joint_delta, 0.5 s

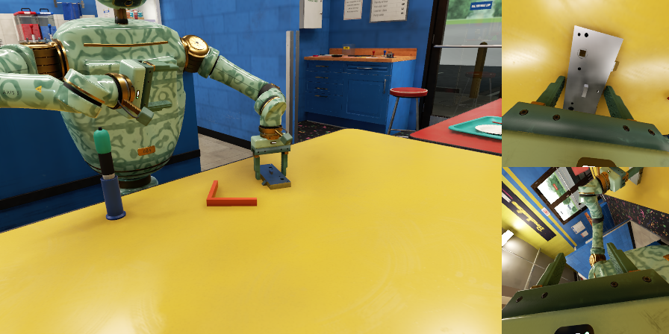R joints 98 50 -92 100 -21 65 -1, 468 -59 314, -27 96 -6, -31 -14 -94, 77. L joints 56 46 -55 106 101 -119 -116, 477 252 15, -1 1 -100, -42 -91 0, 74. Torso joints 247. Base. Camera 1204 -444 411, -72 61 -35, 65 76 -3

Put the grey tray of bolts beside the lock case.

L526508494514536479524500 B500500500
